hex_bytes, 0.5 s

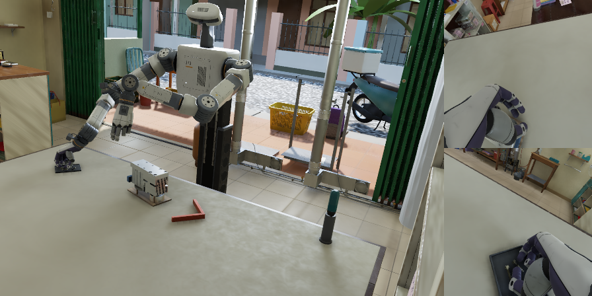R -696 779 1699, -7 96 -27, -93 3 36, 4, tips 17 33 106, 18 60 108, 7 44 74, -9 40 66, -21 39 60. L -393 523 1513, -20 93 29, -6 -31 95, 16, tips 15 -31 124, 24 -62 125, 6 -62 125, -10 -40 66, -21 -39 59. Base. Camera 778, 3 34 94, 100 -9 0

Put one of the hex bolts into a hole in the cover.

7FE801809800800800FFF8078577DE80A7B07DF8017FF7DE7FF7FF7D88067FF7E3800800800800800800D4A800800800800800800800800800800800800800800800800800800
